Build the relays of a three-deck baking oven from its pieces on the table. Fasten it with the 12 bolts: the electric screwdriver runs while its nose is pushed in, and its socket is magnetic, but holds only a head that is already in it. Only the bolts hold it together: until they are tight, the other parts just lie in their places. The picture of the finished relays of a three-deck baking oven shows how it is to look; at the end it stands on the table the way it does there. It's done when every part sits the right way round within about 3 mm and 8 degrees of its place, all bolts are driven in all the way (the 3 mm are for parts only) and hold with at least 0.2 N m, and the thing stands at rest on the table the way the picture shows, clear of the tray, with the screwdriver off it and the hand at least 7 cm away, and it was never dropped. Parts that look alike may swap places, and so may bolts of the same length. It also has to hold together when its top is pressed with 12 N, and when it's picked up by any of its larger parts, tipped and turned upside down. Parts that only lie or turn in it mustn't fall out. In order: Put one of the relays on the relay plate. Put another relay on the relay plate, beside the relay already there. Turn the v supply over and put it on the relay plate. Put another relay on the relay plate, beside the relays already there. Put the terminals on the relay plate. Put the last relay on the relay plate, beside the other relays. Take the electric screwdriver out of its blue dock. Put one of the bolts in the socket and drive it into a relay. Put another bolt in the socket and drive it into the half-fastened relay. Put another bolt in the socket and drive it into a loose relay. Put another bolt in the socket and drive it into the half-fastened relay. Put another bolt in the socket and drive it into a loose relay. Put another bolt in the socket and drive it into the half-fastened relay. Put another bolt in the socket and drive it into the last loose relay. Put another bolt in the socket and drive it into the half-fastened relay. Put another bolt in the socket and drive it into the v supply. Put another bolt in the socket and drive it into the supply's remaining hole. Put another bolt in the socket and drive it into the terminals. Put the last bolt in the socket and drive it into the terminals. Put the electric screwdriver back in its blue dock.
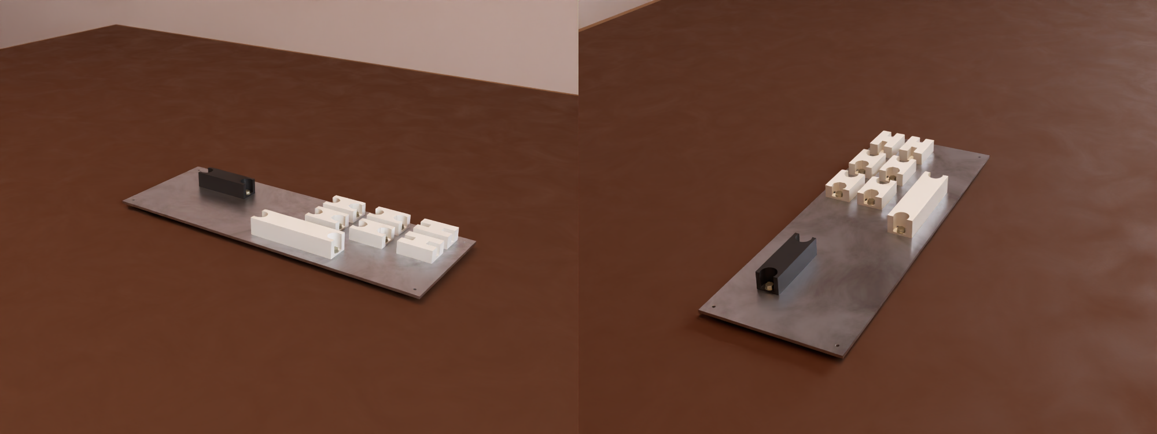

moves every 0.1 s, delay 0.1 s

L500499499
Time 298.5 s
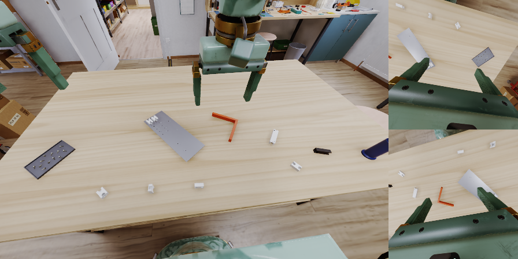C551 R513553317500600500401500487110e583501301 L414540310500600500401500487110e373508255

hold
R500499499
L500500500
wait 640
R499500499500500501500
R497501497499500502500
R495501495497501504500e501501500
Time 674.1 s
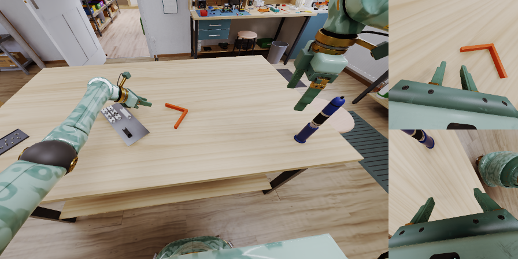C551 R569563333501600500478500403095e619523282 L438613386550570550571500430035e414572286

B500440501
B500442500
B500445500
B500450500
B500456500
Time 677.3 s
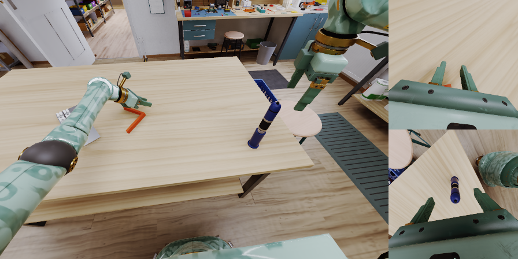C551 R569563333501600500478500403095e619523282 L438613386550571550571500430035e413572286

R498499500500502500500
R496499501500504500500
R494499502500508500500
R491499503500512500500
R489499502501513500500
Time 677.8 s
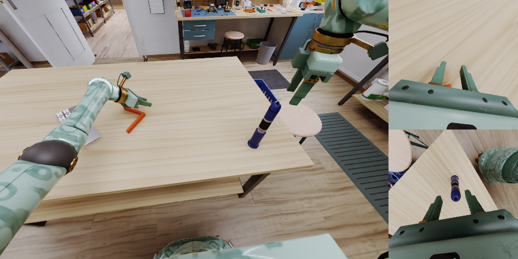C551 R566563334501600500467500406055e617521284 L438613386550571551571500430035e413572286

R489499501501512500500
R493499500500509500500
R496499500500505500500
hold
hold
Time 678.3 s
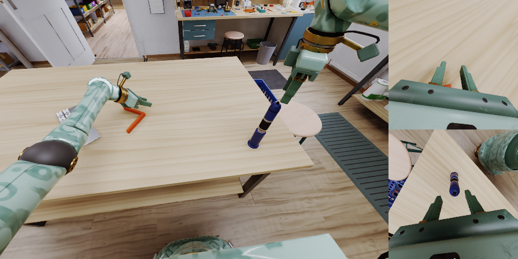C551 R563562335501600501454501411055e615520286 L438613386550571550571500430035e413572286

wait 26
R500500500
R499501500
R497505500
R496509500
R496516501
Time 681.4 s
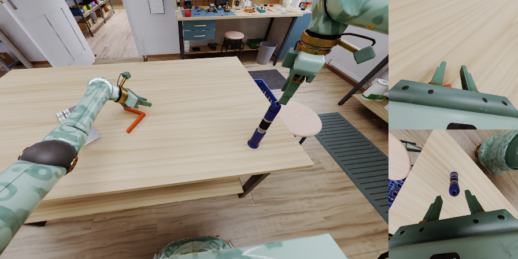C551 R562565335501600501454501411055e615521287 L438613386550571550571500430035e413572286

R496523500
R498530499
R500533499
R500532499
R499528500
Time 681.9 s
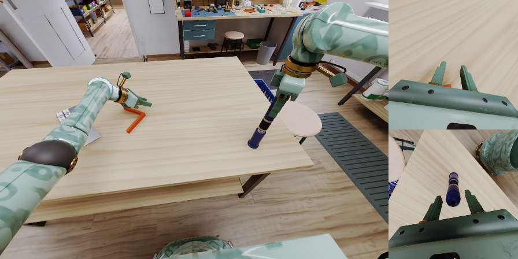C551 R561580335501600500454501411055e615528287 L438613386550571550571500430035e413572286

R498522500
R500516500
R501509499
R501504499
hold
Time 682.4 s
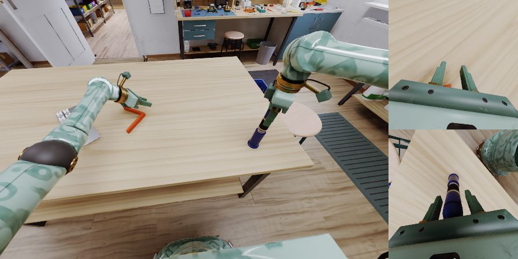C551 R561588335501600501454501411055e616532288 L438613386550571551571500430035e413572286

hold
R500499499500500500460
R500499499500500500460
R500499499500500500460
R500499500500500500490
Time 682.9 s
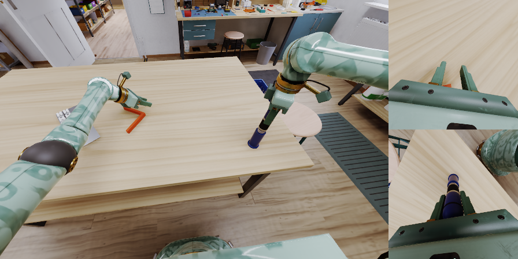C551 R561588335501600500454501411033e616532288 L438613386550571550571500430035e413572286

R500499500500500500490
R500499500500500500490
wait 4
R501497500
R500492500
R500484499
R499474499
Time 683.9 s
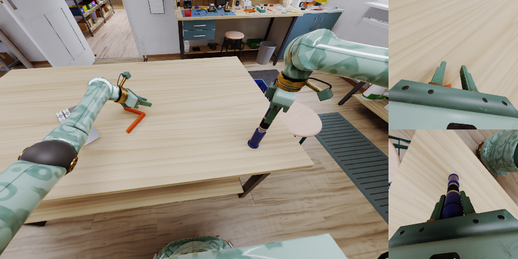C551 R561586335501600500454500411033e616530287 L438613386550571550571500430035e413572286

R499466500
R500461499
R500458497
R501461498
R501468499
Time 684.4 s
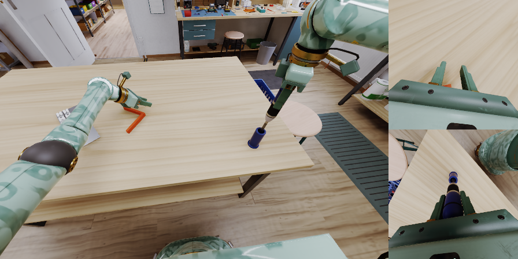C551 R561568335501600500454500411033e615524287 L438613386550571550571500430035e413572286

R500479500
R500488500
R500494500
hold
hold
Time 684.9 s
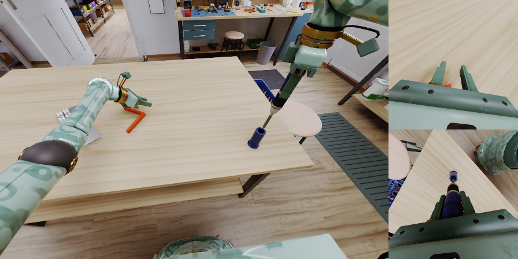C551 R561560335501600500454500411033e614519287 L438613386550571550571500430035e413572286

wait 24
B501504500
B502510500
B504517500
B506524500
B507531499
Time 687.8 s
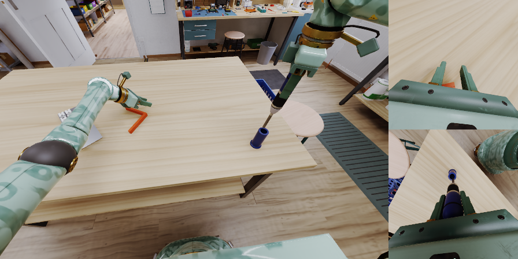C551 R561561335500600500454500411033e614519287 L437613386550571551571500430035e413572286

B509538499
B510544499
B511550499
B512555499
B514558500
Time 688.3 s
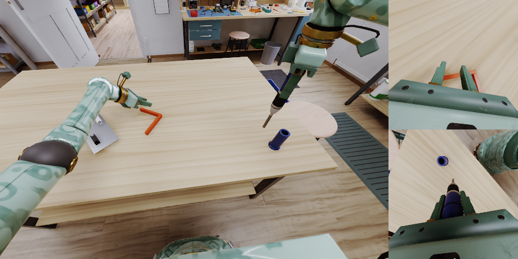C551 R561560335501600500454500411033e611519287 L437613386550571550571500430035e410572286

B515562499
B515567499
B516569499
B516570499
B516570499
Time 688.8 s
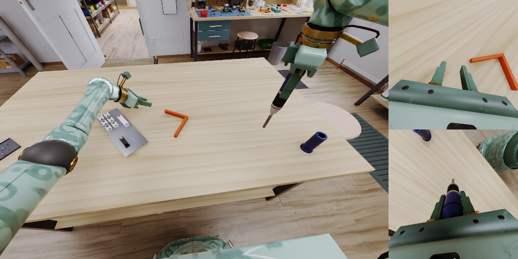C551 R561560335501600500454501411033e610519287 L438613386550570551571500430035e410572286

B517571499
B517571499
B516570499
B515567499
B514563499
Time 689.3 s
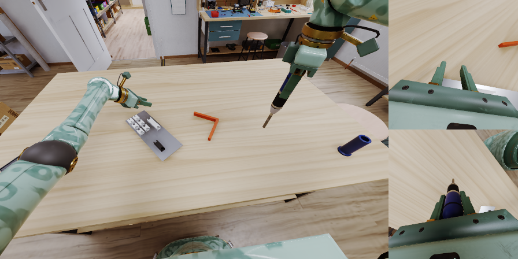C551 R561560335501600500454500411033e614519287 L438613386550571550571500430035e414572286

B514560499
B513556499
B512551500
B511546500
B509539499
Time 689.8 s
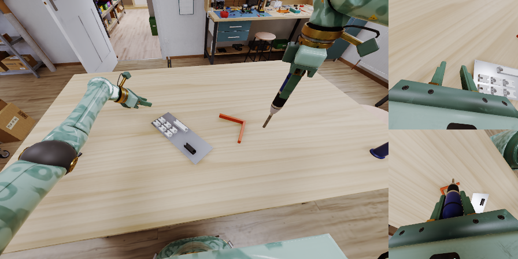C551 R561560335501600500454500411033e614519287 L438613386550570550571500430035e414572286

B507533499
B506527500
B505520500
B503512500
hold
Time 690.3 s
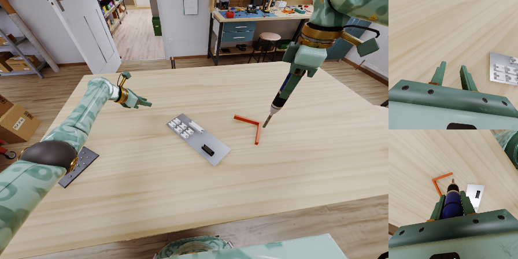C551 R561560335501600500454500411033e614519287 L438613386550570550571500430035e414572286

hold
hold
hold
hold
hold
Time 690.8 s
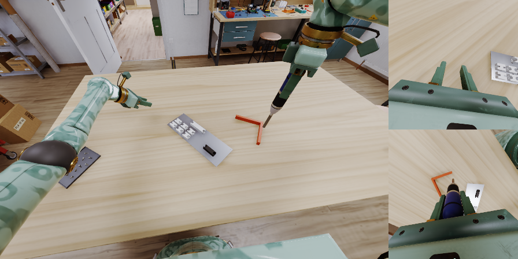C551 R561560335501600500454500411033e614519287 L438613386550571550571500430035e414572286

hold
hold
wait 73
L499498499
L498496497
L496493495501501501475
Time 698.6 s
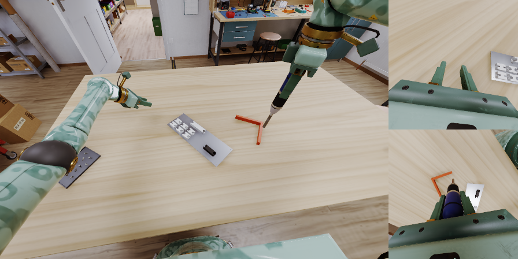C551 R561560335501600500454500411033e614519287 L437613386550571550571500430035e413572286

L492491491502505503500
L489490488503509506500
L487492484506515510500
L485496481509522514500
L483501479511527517500
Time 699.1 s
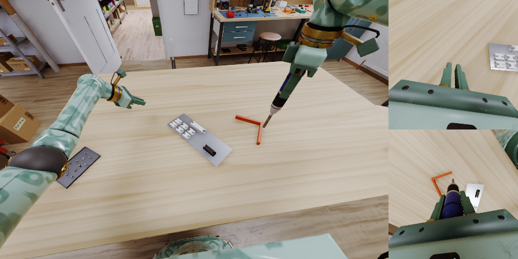C551 R561560335501600500454500411033e614519287 L433609381549573548561510422010e407574282

L482503479513531519500
L482504479514533519500
L482504479514533518500
L483505478513532517500
L483505478513531516500
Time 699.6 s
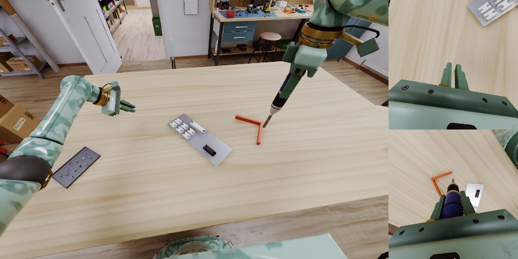C551 R561560335501600500454500411033e614519287 L423611369548579538496545411010e398576275

L484504479512531514500
L485504480511531514500
L487504480511530513500
L487504479511530513500
L488503478511531512500
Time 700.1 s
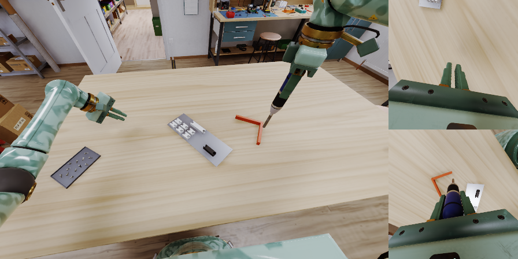C551 R561560335501600500454500411033e614519287 L415614358545584530439554442010e391577269

L488503477511533512500
L487504475511535512500
L487503475510536511500
L487504475510537511500
L487504475511539511500
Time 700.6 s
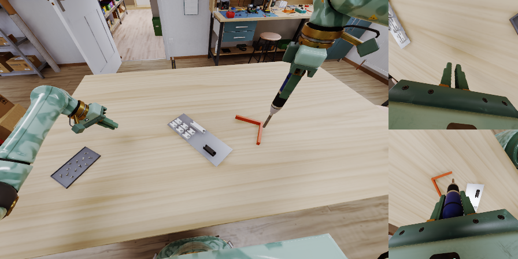C551 R561560335501600500454500411033e614519287 L409616347542588522410544496010e387578263

L487502475511540511500
L486500474511542510500
L486500472510543509500e492501487
L487499471510544508500
L487500471509544507500
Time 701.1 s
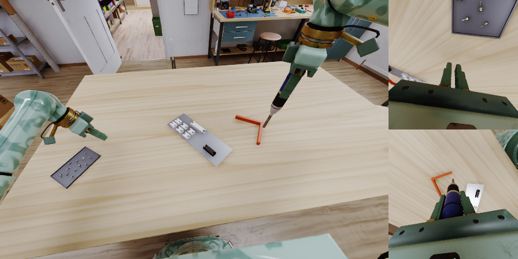C551 R561560335501600500454500411033e614519287 L401617331536593509434518573010e380578254

L488502472508543507500
L489505475507538506500e495503487
L490507478505532504500
L492508483503524502500
L495508489502515502500
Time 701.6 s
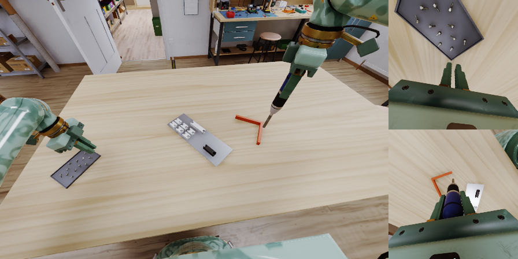C551 R561560335501600500454500411033e614519287 L395619318529596499497502600010e378579247

L498506494501507501500
L500503498501503500500
hold
hold
L500500499
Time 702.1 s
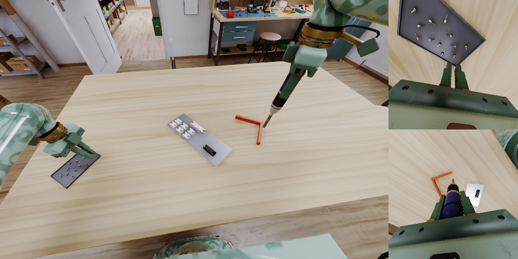C551 R561560335501600500454500411033e614519287 L394622316528596498507500600010e378580246

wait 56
L500500499500500501500
L500500499500500503500
L498501499500499507500
L497503499501498513500
L496504499501498516500e503504500
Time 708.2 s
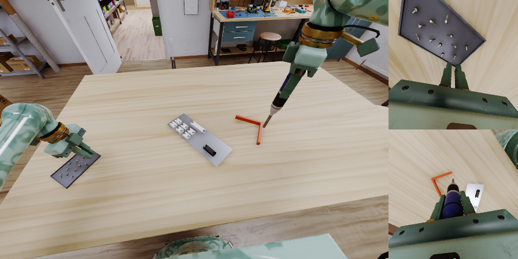C551 R561560335501600500454500411033e614519287 L394622316523597498506501600010e378580245

L496505498501498515500
L497506499501499511500
L498508499500499506500
L500507499
L500505499500500501500
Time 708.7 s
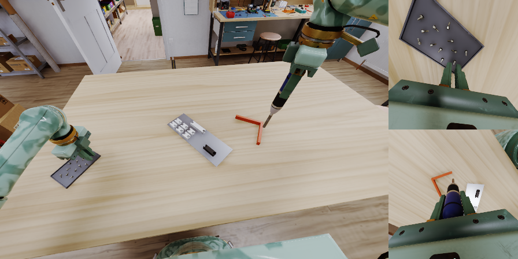C551 R561560335501600500454500411033e614519287 L392626315501600499503501600010e379583245

L500503499
L500501500500500500490
L500500500
hold
hold
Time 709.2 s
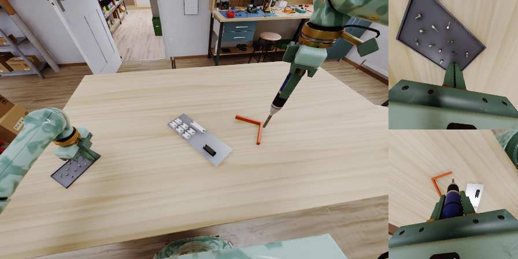C551 R561560335501600500454500411033e614519287 L392627315500600499503501600002e380583245

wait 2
L500498499
R499498499 L501496500500501501500
R498499499 L503494500501502502500
R492500499 L509490501501506504500
R485500499 L515486502501511508500
R475500500 L524484504502518513500
